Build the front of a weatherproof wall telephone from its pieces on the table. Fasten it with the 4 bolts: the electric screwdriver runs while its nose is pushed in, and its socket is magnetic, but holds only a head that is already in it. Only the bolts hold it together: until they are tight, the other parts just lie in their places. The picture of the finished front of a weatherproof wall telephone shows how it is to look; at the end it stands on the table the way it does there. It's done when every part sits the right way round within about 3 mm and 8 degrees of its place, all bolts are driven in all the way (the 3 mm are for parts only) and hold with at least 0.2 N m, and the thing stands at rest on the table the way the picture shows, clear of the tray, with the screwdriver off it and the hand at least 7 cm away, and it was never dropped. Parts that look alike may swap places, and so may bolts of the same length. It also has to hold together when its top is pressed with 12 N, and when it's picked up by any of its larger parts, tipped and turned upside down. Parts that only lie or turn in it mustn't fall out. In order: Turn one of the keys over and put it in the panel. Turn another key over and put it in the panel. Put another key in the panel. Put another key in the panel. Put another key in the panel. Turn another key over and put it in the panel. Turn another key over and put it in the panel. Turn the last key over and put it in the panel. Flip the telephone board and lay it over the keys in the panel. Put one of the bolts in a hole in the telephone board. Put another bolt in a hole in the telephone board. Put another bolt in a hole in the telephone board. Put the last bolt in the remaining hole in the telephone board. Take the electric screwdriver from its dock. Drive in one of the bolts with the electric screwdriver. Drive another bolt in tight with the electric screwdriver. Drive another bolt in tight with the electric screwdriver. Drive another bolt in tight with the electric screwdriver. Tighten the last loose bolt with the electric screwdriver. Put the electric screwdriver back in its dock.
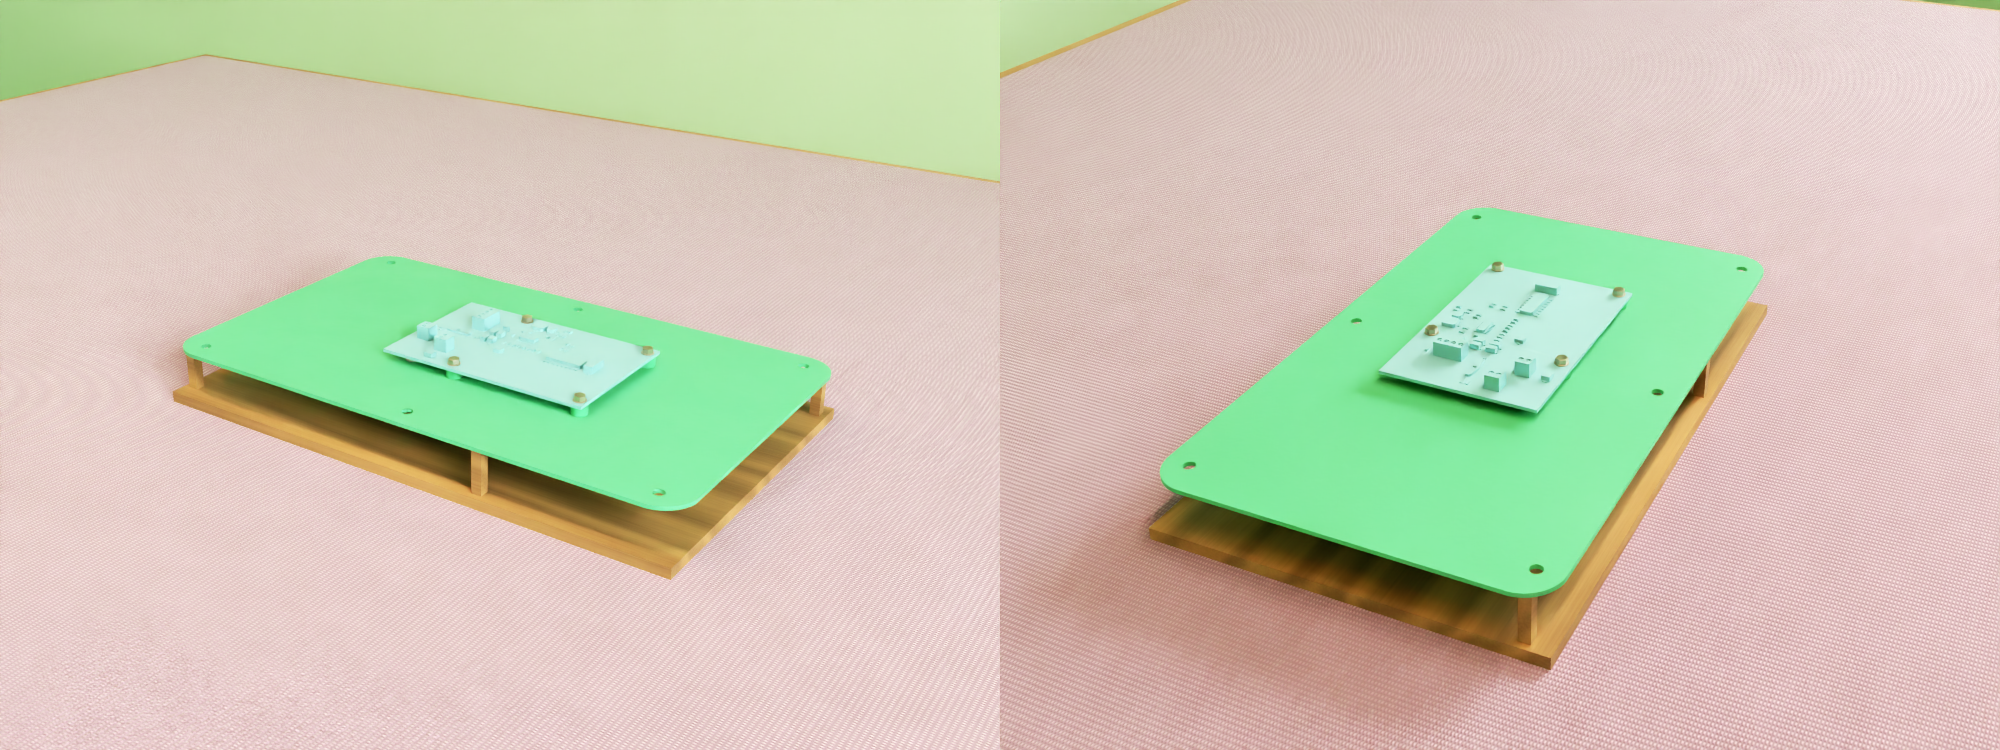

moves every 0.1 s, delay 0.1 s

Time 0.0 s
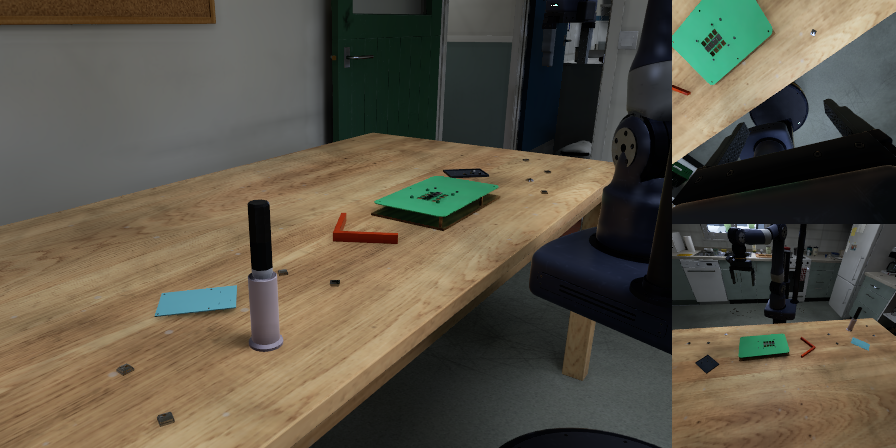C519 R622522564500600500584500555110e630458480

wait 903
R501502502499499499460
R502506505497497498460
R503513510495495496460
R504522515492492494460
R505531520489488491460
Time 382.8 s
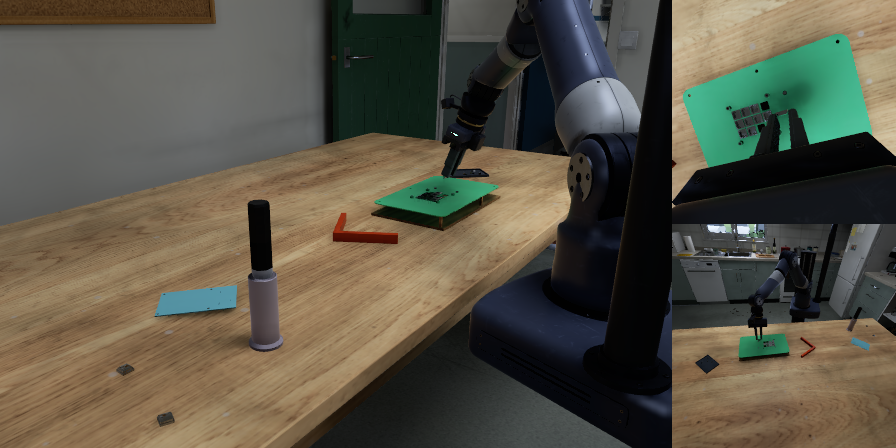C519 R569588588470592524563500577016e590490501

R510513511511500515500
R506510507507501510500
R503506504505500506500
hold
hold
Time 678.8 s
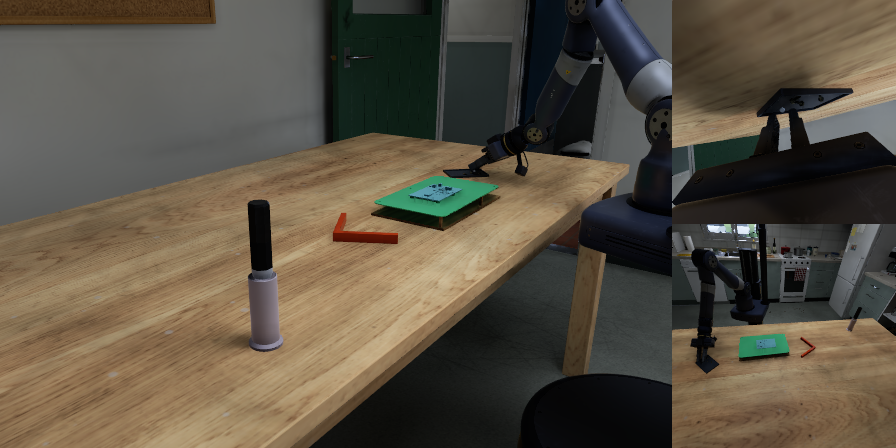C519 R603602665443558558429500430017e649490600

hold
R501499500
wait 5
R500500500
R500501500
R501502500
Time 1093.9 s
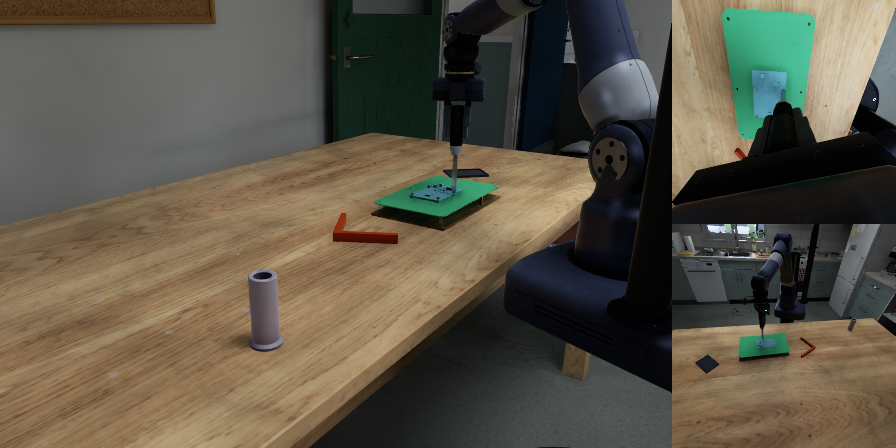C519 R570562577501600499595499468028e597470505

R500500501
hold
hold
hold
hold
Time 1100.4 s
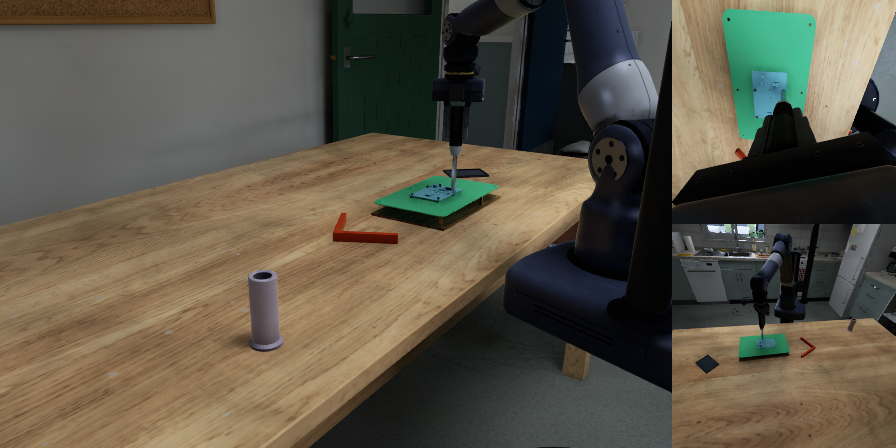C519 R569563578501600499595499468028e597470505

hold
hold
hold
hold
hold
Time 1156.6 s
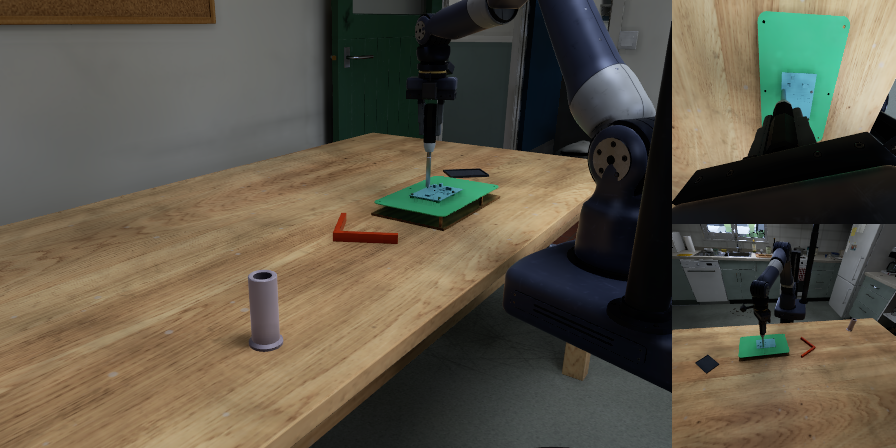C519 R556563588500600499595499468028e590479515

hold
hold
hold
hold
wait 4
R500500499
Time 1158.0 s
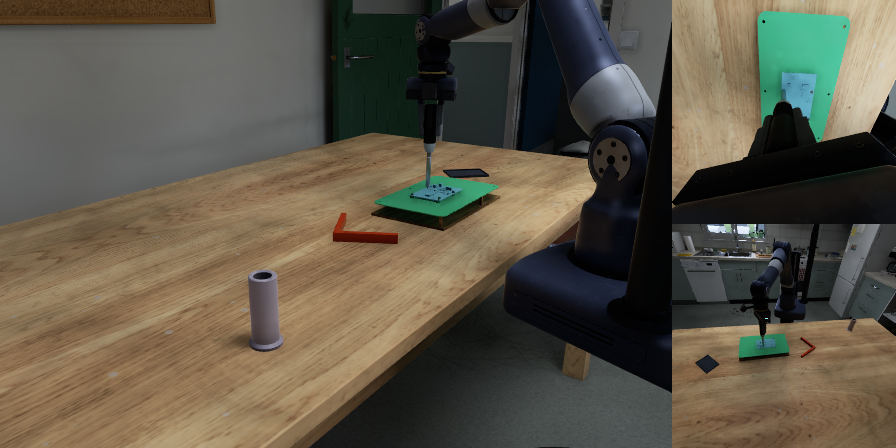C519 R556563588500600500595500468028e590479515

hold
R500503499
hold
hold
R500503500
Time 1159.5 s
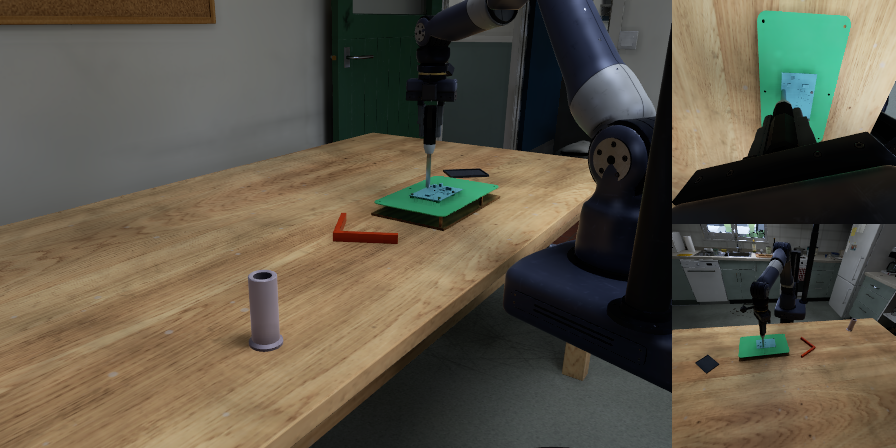C519 R556564588500600499595499468028e590479515

hold
hold
hold
hold
hold
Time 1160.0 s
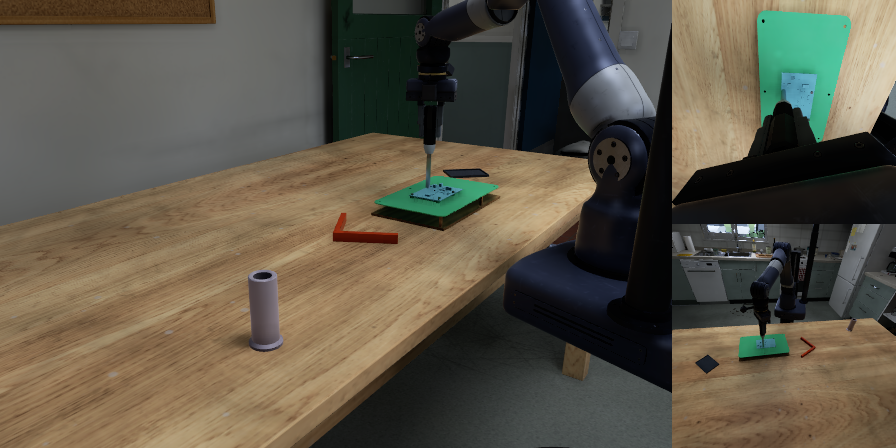C519 R556564588500600499595499468028e589479515

hold
hold
hold
hold
hold
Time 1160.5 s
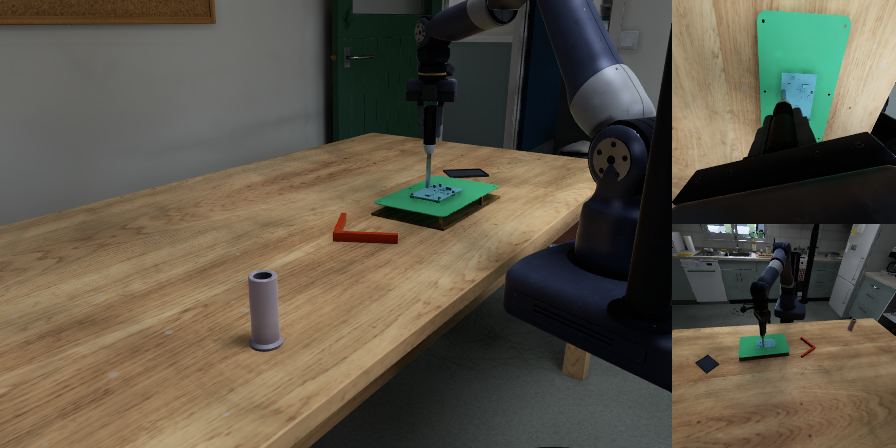C519 R556564588500600499595499468028e589479515

hold
hold
hold
hold
hold
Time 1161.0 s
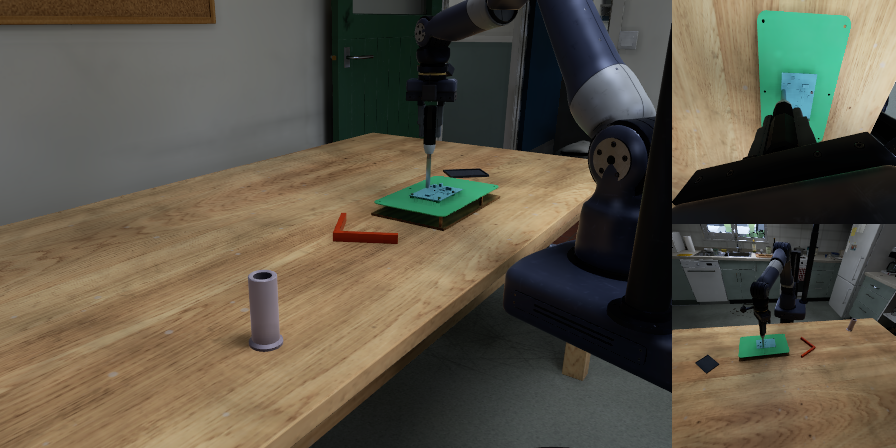C519 R556564588500600499595499468028e589479515

hold
hold
hold
hold
hold
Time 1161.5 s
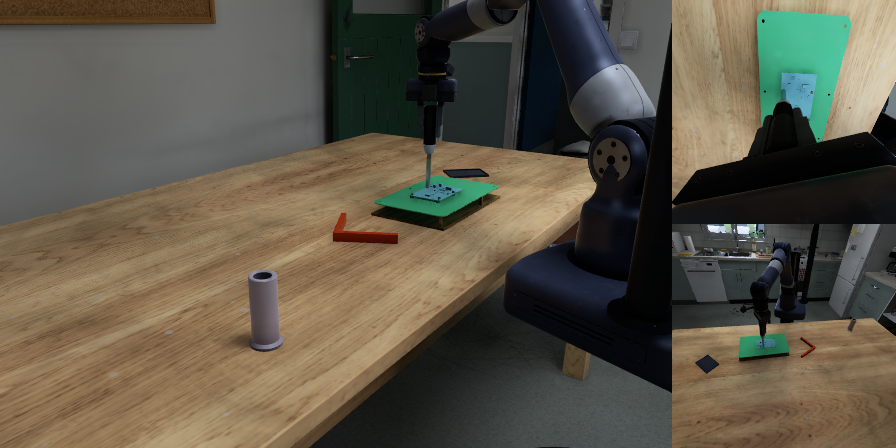C519 R556564588500600499595499468028e589479515

hold
hold
hold
hold
hold
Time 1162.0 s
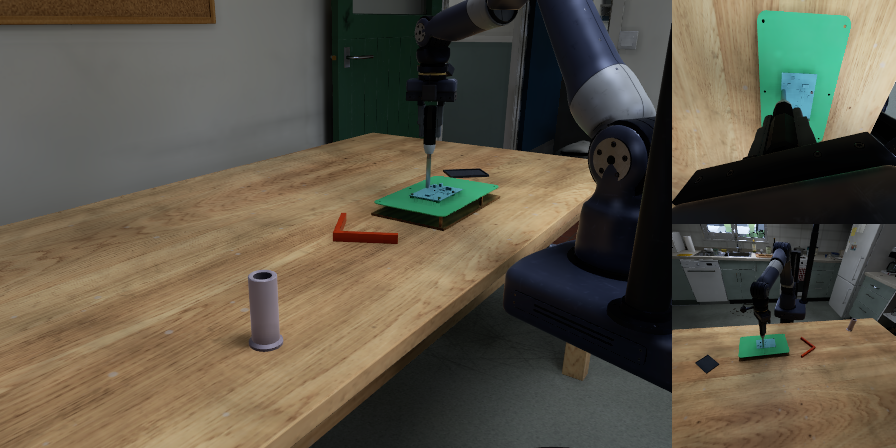C519 R556564588500600499595499468028e589479515

hold
hold
hold
hold
hold
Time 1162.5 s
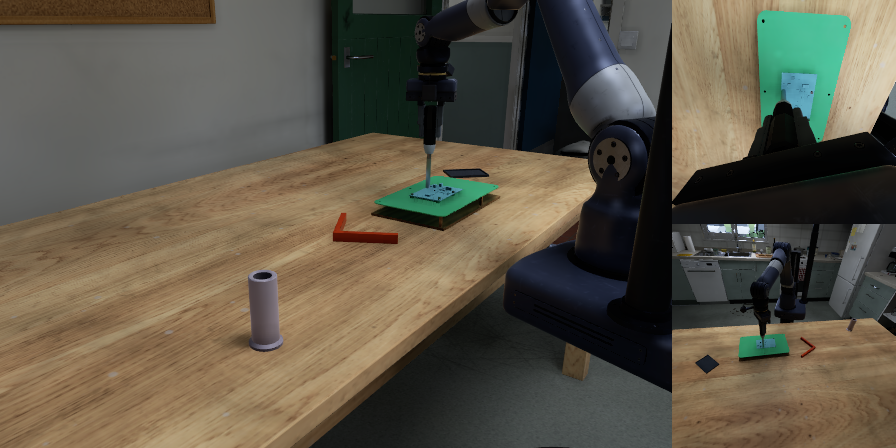C519 R556564588500600499595499468028e589479515

hold
hold
hold
hold
hold
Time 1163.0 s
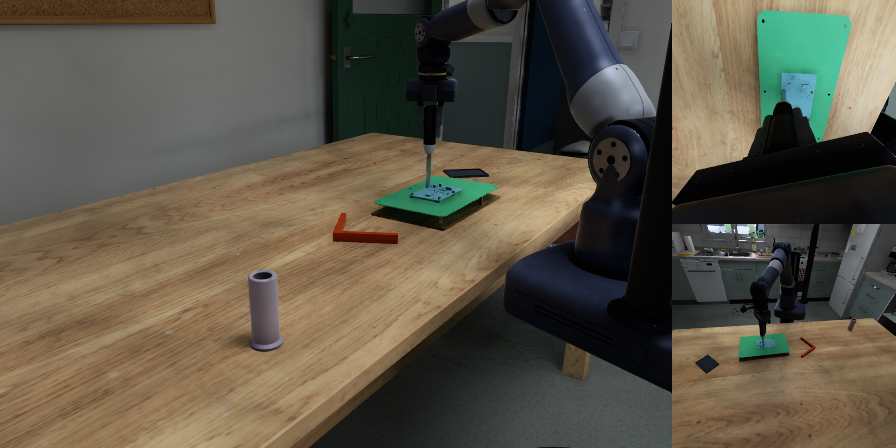C519 R556564588500600499595499468028e589479515

hold
hold
hold
hold
hold
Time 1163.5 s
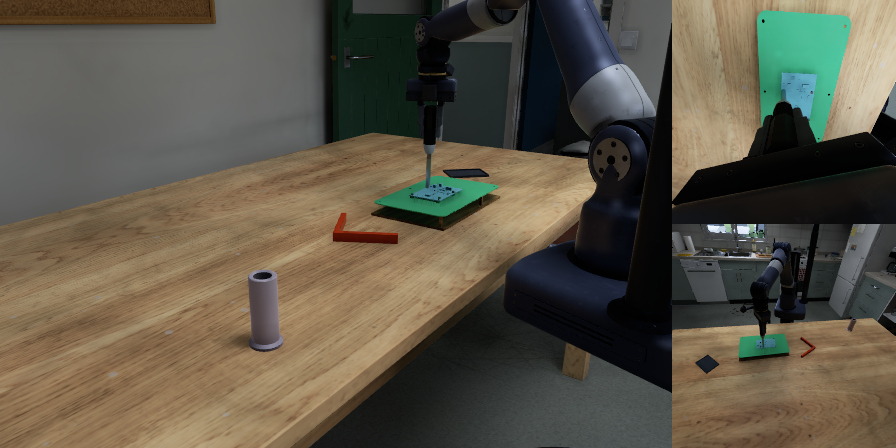C519 R556564588500600499595499468028e589479515

hold
hold
hold
hold
hold
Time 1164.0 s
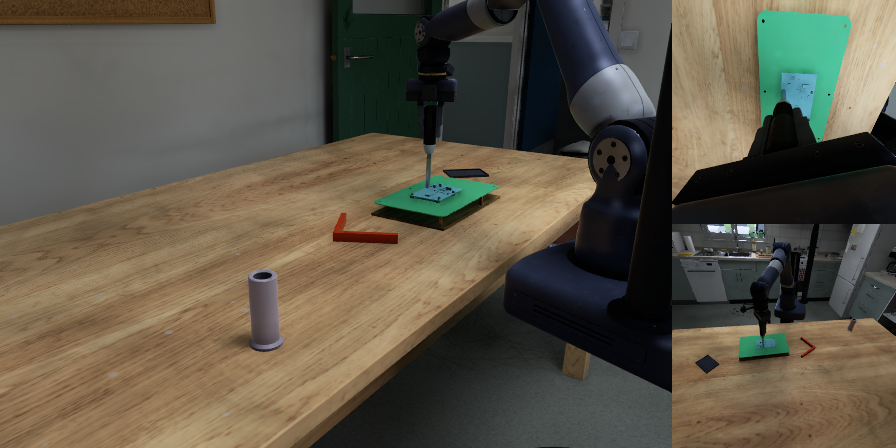C519 R556564588500600499595499468028e589479515

hold
hold
hold
hold
hold
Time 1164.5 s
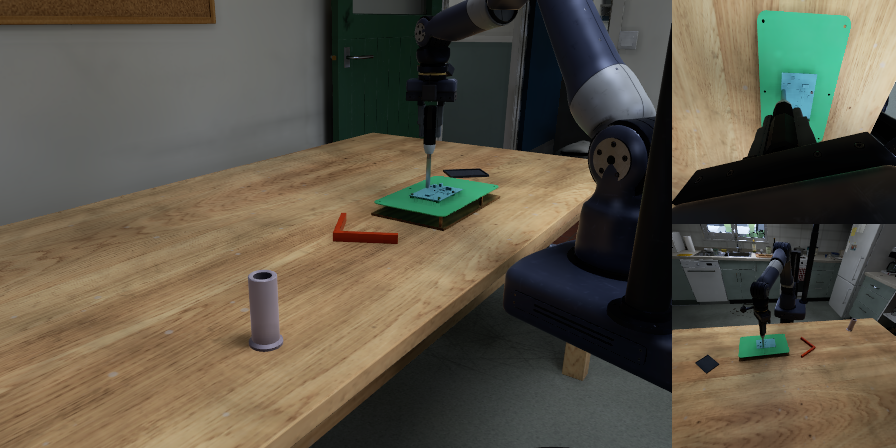C519 R556564588500600499595499468028e589479515

hold
hold
hold
hold
hold
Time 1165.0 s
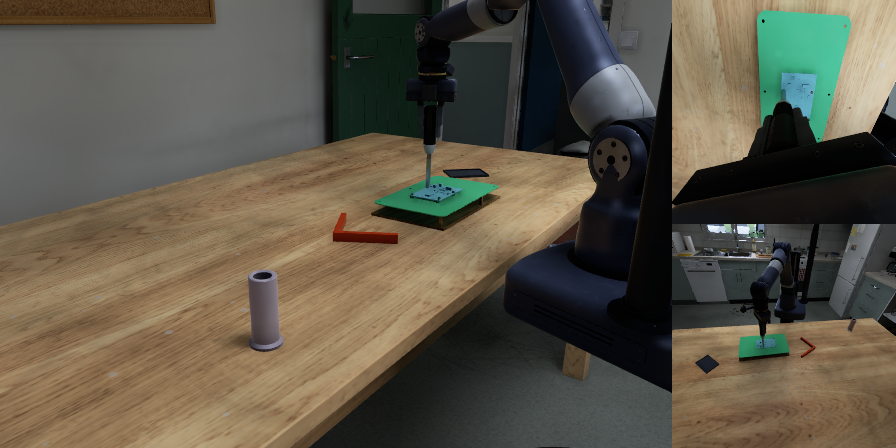C519 R556564588500600499595499468028e589479515

hold
hold
hold
hold
hold
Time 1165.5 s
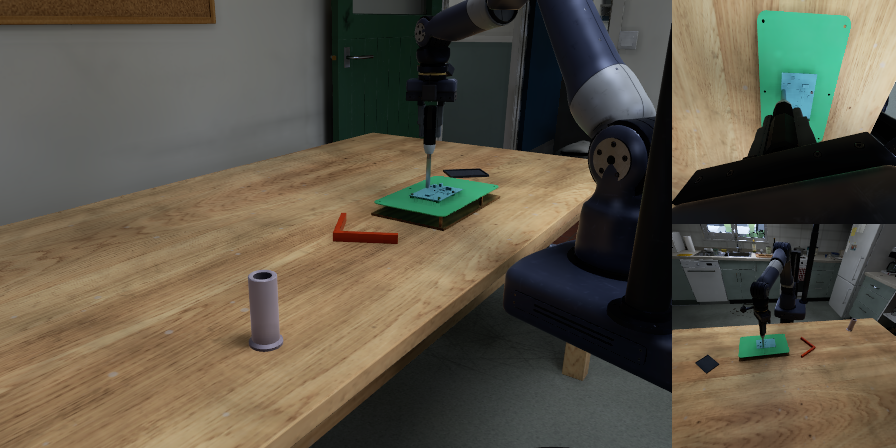C519 R556564588500600499595499468028e589479515

hold
hold
hold
hold
hold
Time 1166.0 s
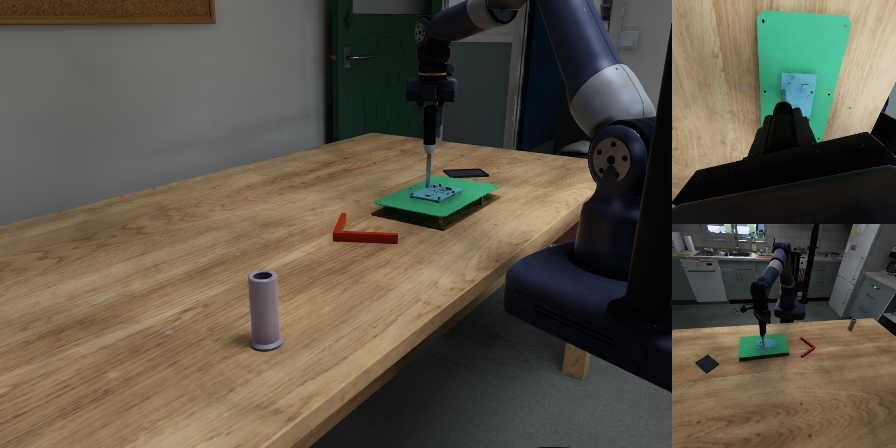C519 R556564588500600499595499468028e589479515

hold
hold
hold
hold
hold
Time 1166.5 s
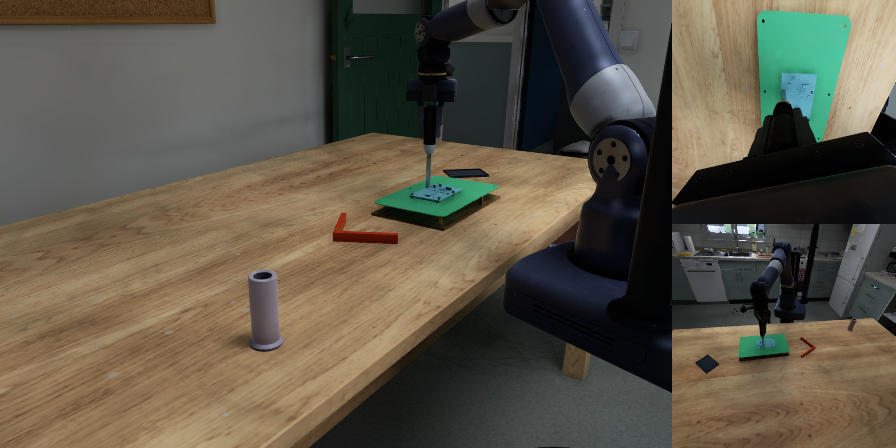C519 R556564588500600499595499468028e589479515

hold
hold
hold
hold
hold
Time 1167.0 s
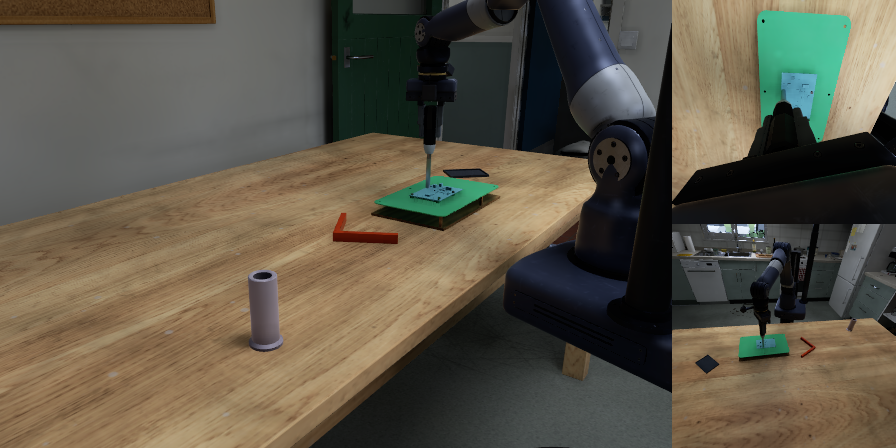C519 R556564588500600499595499468028e589479515

hold
hold
hold
hold
hold
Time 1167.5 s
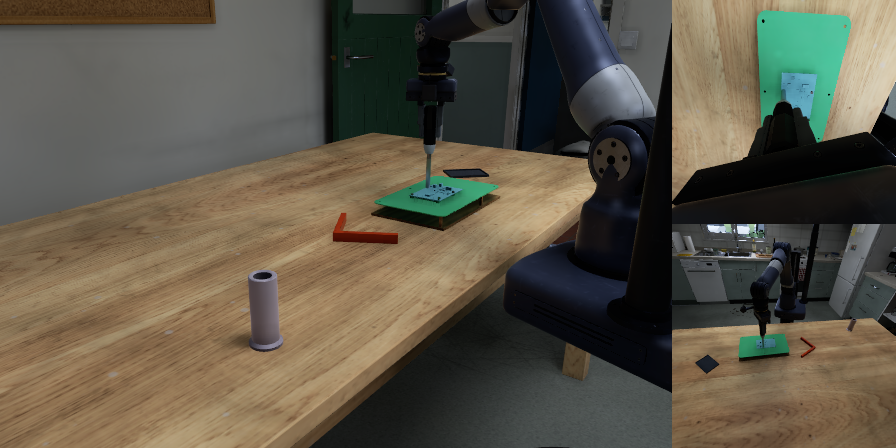C519 R556564588500600499595499468028e589479515

hold
hold
hold
hold
hold
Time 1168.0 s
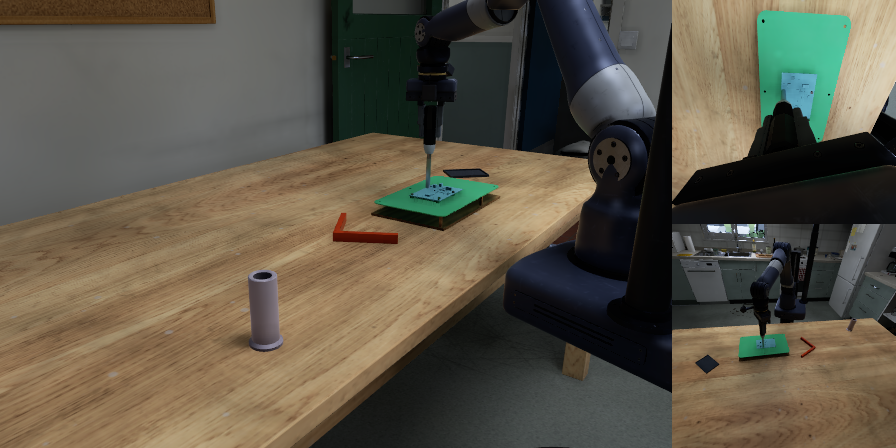C519 R556564588500600499595499468028e589479515

hold
hold
hold
hold
hold
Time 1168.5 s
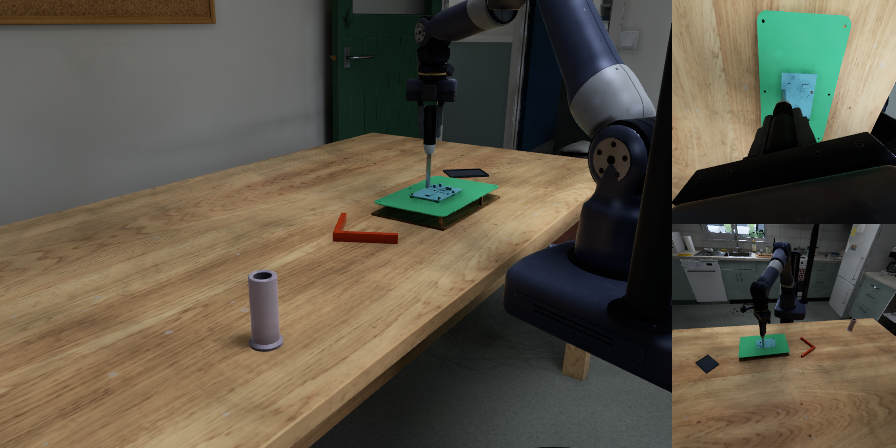C519 R556564588500600499595499468028e589479515

hold
hold
hold
hold
hold
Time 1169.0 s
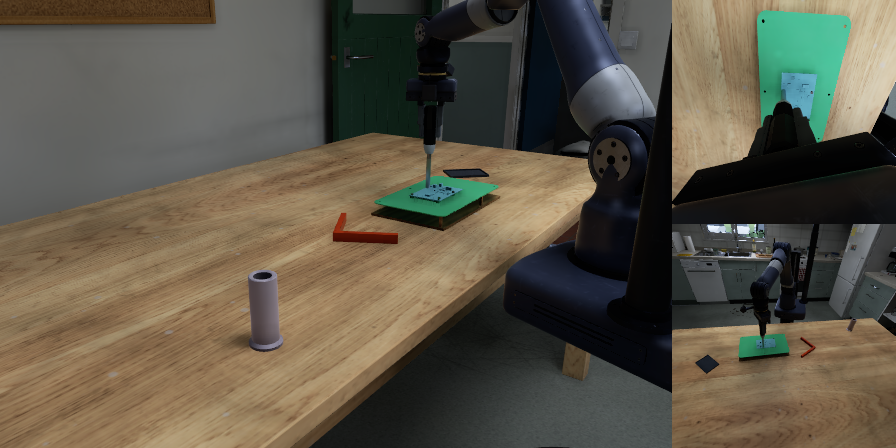C519 R556564588500600499595499468028e589479515

hold
hold
hold
R500503499
hold
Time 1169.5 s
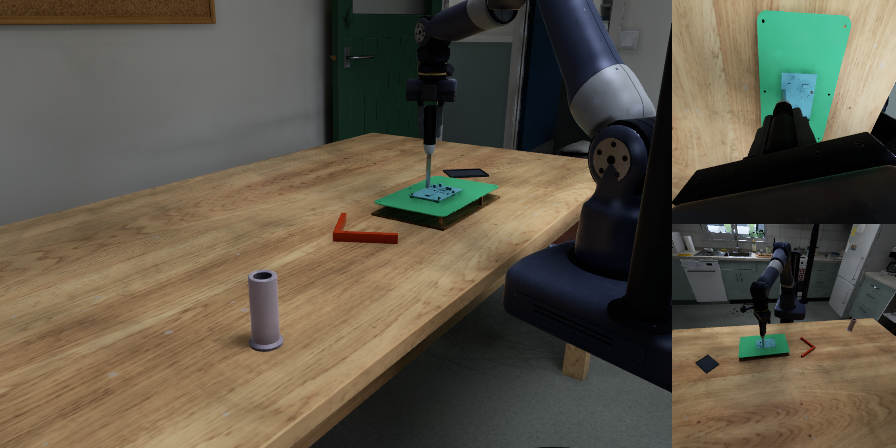C519 R556564588500600499595499468028e590479515

hold
R500503500
hold
hold
R500503499
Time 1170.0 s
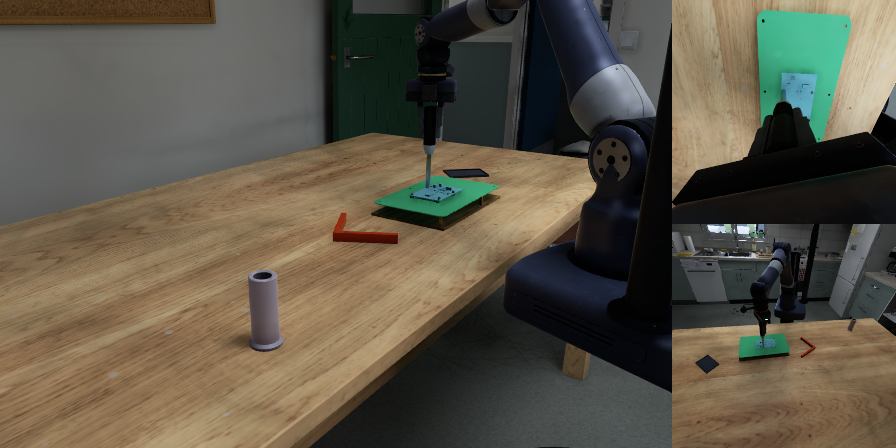C519 R556564588500600499595499468028e589479515

hold
R500503500
hold
R500503500
hold
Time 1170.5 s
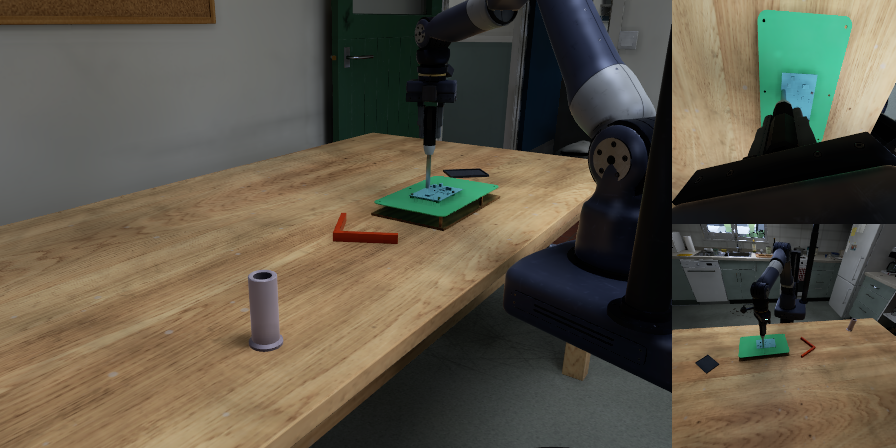C519 R556564588500600499595499469028e589479515

hold
hold
R500504499
hold
hold
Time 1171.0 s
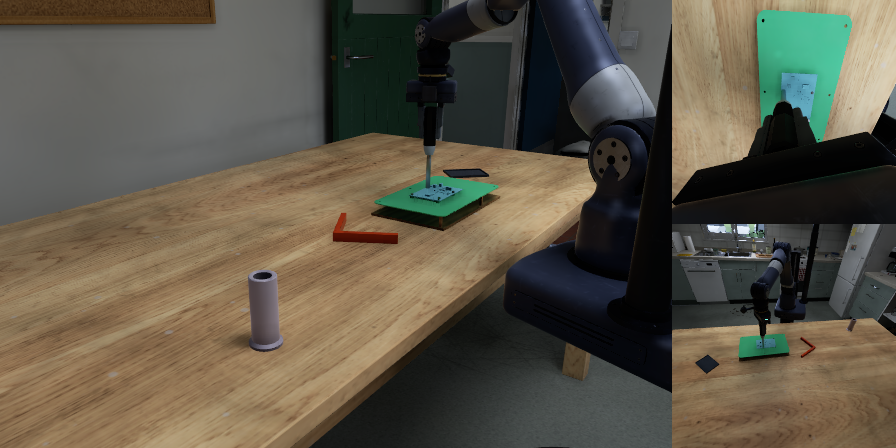C519 R556564588500600500595500468028e589479515

R500503500
hold
hold
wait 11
R500501499
R500498499
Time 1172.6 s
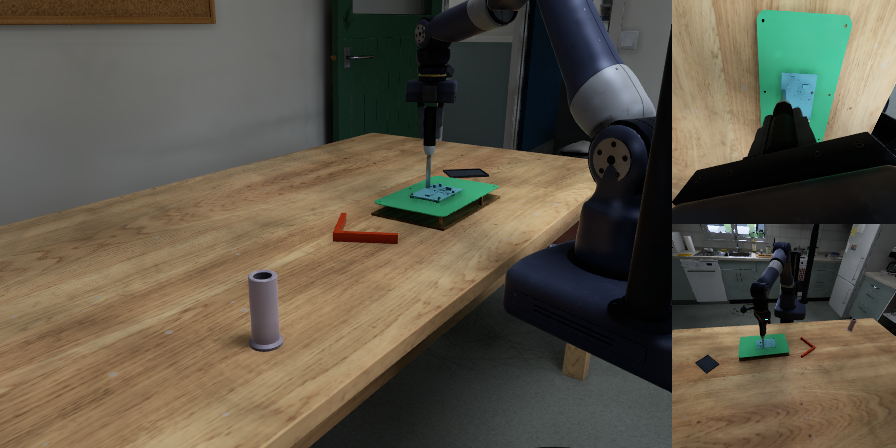C519 R556564588500600499595499468028e589479515

R501496499
R501495499
R501492499
R501490499
R501491499
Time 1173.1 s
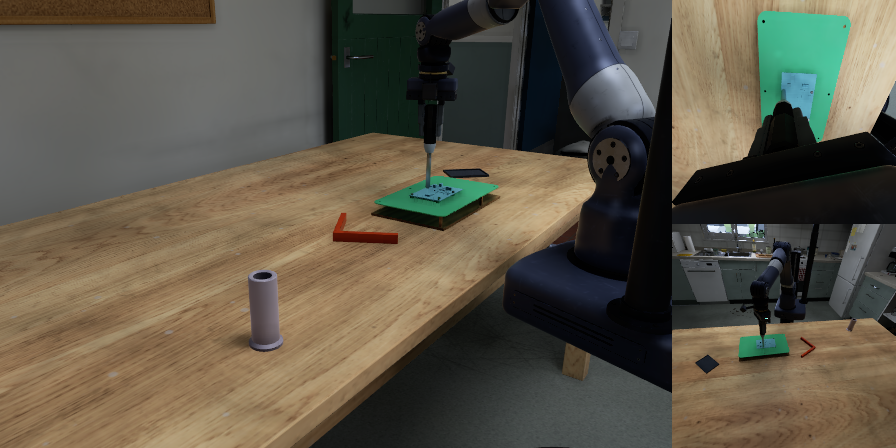C519 R556562588500600500595500468028e590478514

R500492497
R501491493
R502491487
R502492481
R502494476
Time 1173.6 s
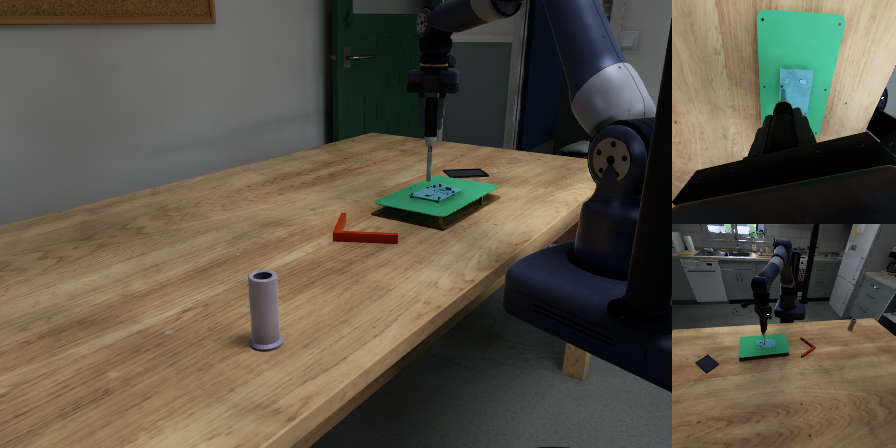C519 R556558584500600500595500468028e591474510

R502496474
R503498473
R503499473
R504498474
R504497479
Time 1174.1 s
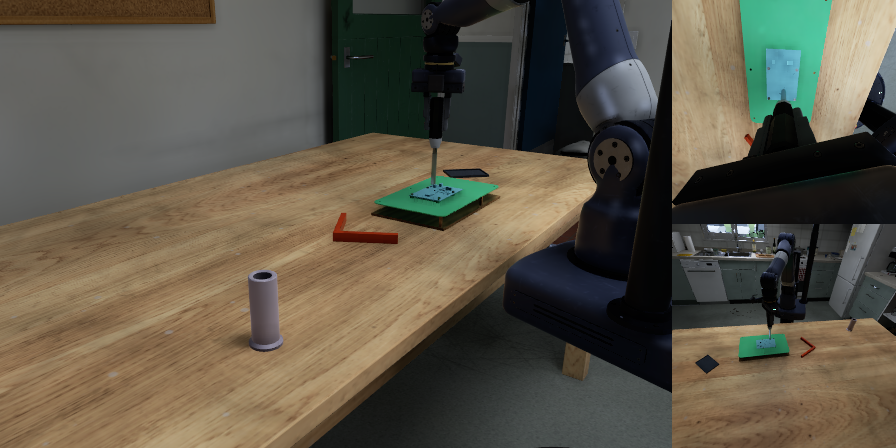C519 R557557570500600500595500468028e594468499

R504498485
R502499492
R501499497
hold
hold
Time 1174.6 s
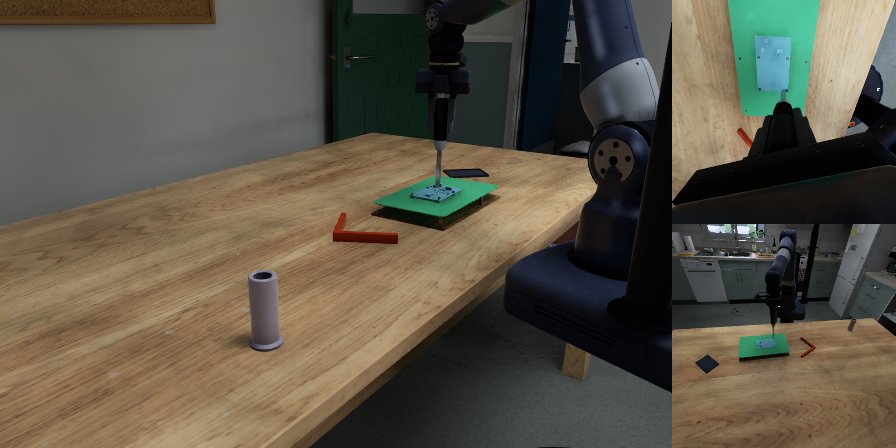C519 R558557565500600500595500468028e596466496

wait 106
R502499499
R504500498501499502500
R507501498501499504500
R510502497500500506500
R511502497500500507500
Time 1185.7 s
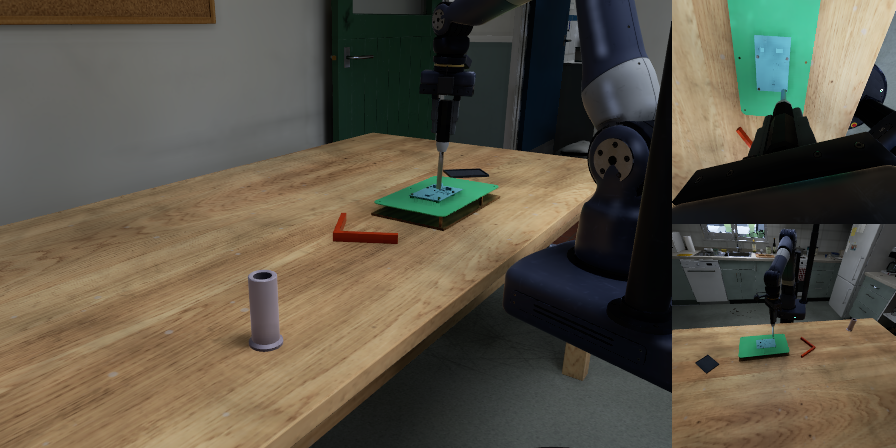C519 R560558564494600500595506469028e598465494

R511503497500500508500
R512503497500500508500
R511503497500500508500
R510503498500500508500
R510504498500500508500
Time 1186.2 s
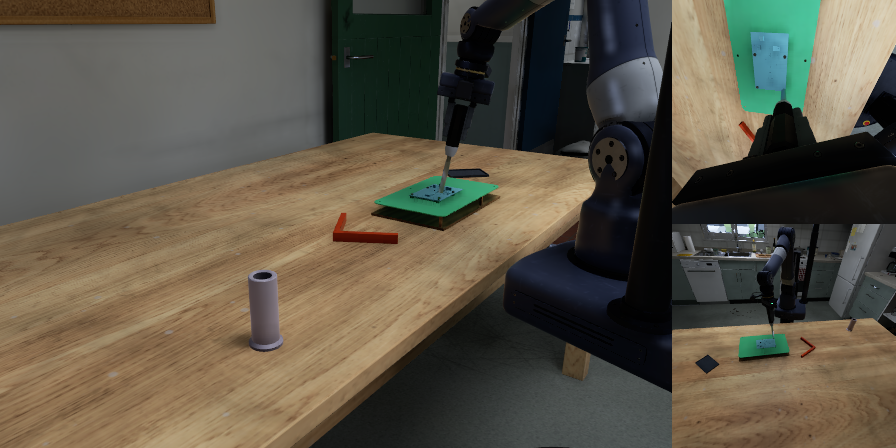C519 R565560562481598500593519469028e602463492

R510503498500500507500
R508502499500501505500
R505502499500500503500
R503501499500500502500
R502500500500500502500
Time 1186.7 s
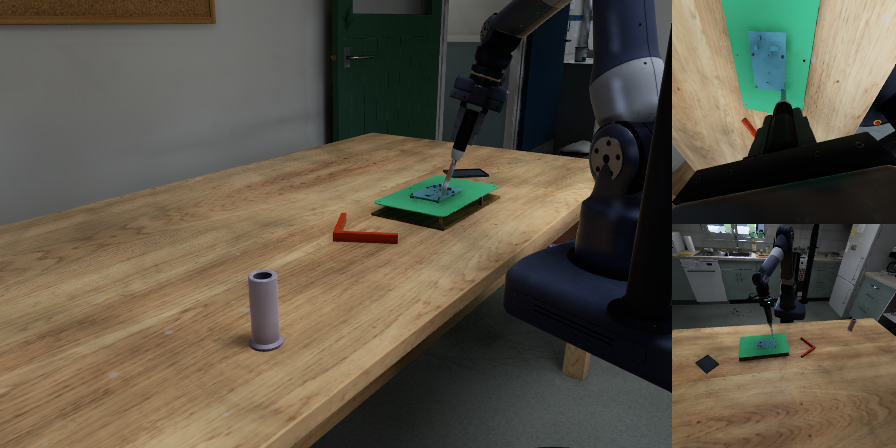C519 R569562562471596501591528469028e606463491

R501500500
R500501499
hold
hold
R501499500
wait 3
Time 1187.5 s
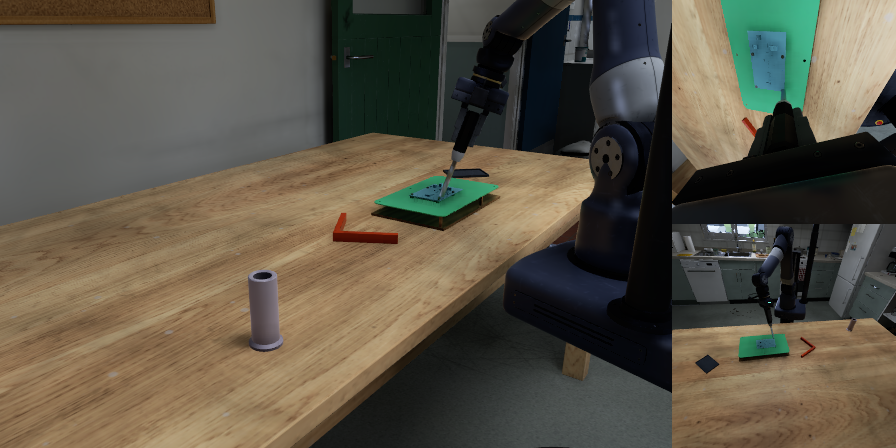C519 R569563562470595501590529469028e606463491

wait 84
R500499500
R499500501
R499500501
R499500501
R499500501
R499501500
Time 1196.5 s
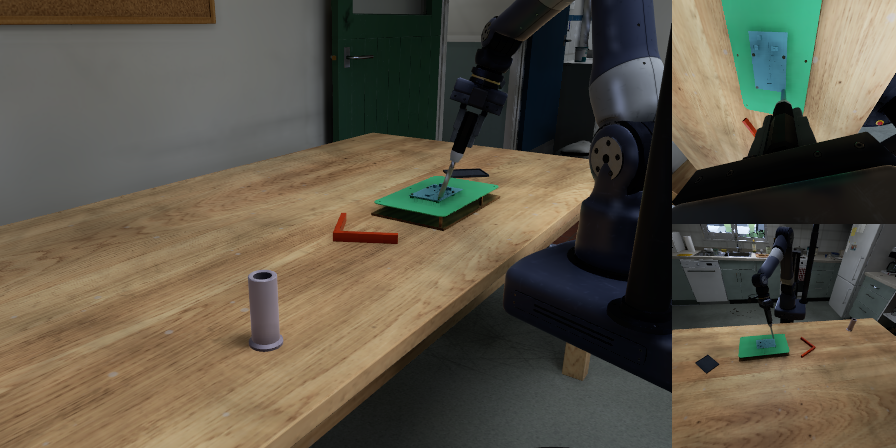C519 R569563563470595501590529469028e605463492

R500501500
R501499500
hold
hold
hold
hold
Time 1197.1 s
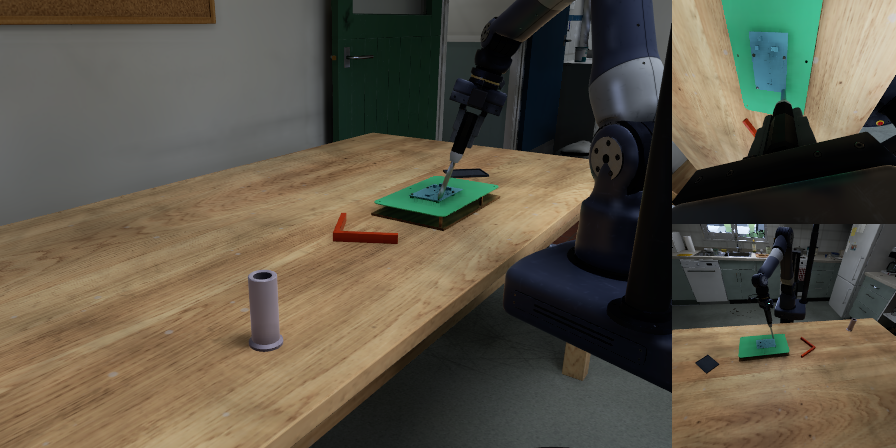C519 R569564563470595501590529469028e605463493

R500499499
hold
hold
hold
hold
R500499500
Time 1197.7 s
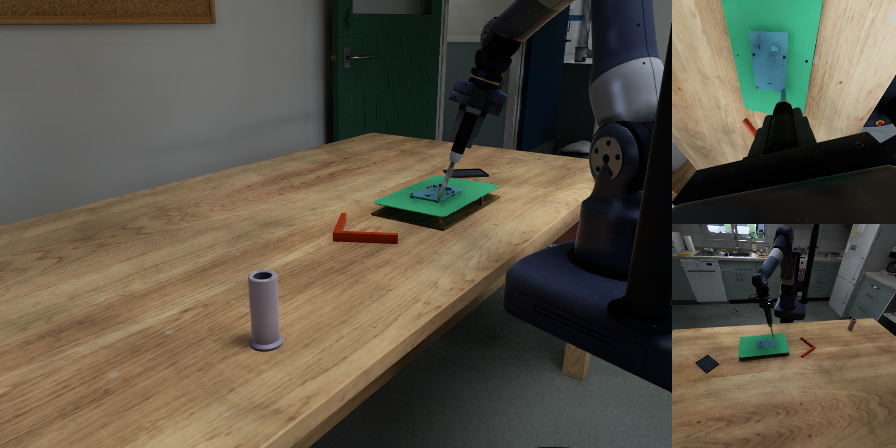C519 R568564563470595501590529469028e605463492

hold
hold
R501500500
hold
R502500500
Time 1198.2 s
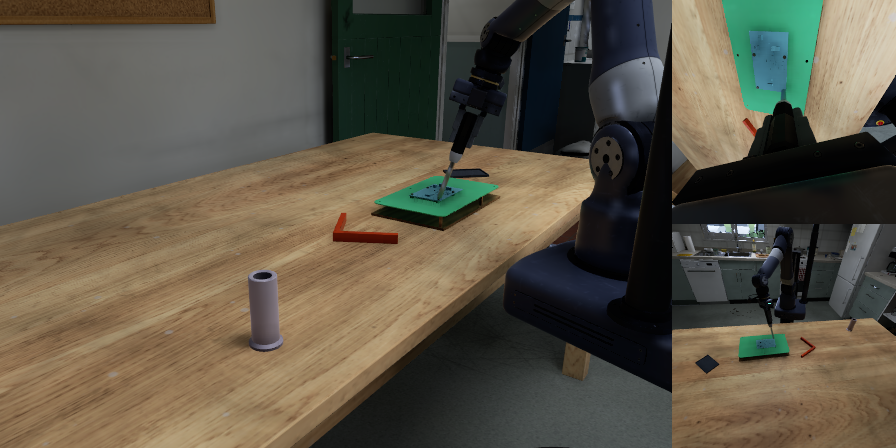C519 R568564563470595501590529469028e605463493

hold
R501500499
R499499498
hold
R499499500
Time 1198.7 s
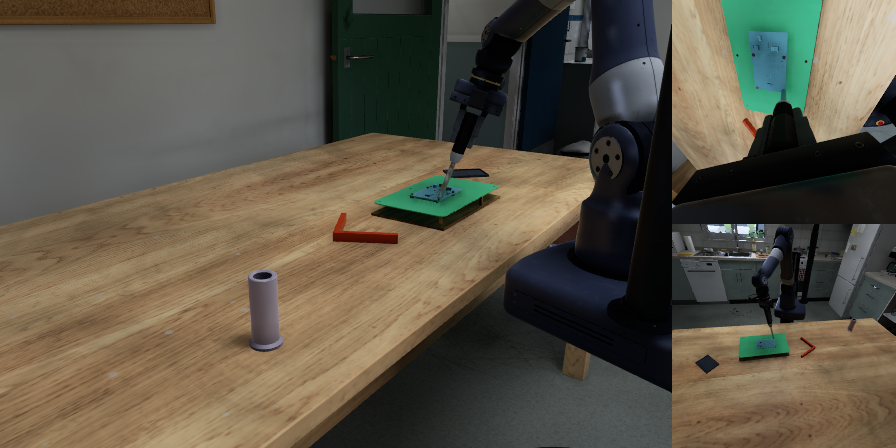C519 R569564562470595501590529469028e606463492

R499499501
R500499501
R501500501
R502500501
hold
